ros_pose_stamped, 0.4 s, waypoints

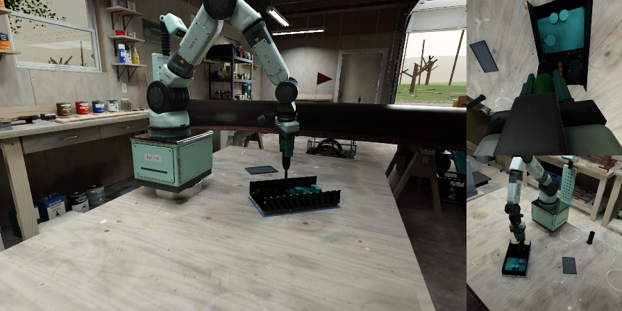R 414 105 194, -1 26 -97, 63 -75 -21, 36. Camera 613 -800 418, -40 88 -26, 91 42 1
pose: {position: {x: 0.4144, y: 0.1051, z: 0.1938}, orientation: {x: -0.933, y: -0.335, z: -0.038, w: 0.124}}
gripper: {position: 0.0364}

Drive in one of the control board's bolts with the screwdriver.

pose: {position: {x: 0.4145, y: 0.1063, z: 0.1901}, orientation: {x: -0.933, y: -0.335, z: -0.041, w: 0.123}}
gripper: {position: 0.0009}
